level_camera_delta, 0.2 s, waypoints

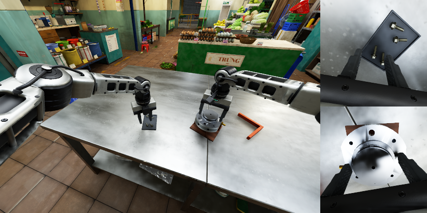R 250 401 411, 0 100 -1, -85 0 53, 88. L -78 449 425, 0 100 -1, 93 0 38, 44. Base. Head 0 40. Camera 496, 0 64 77, 100 0 0

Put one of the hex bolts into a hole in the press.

R501478500500499500500 L501500500 B500500500 E503500
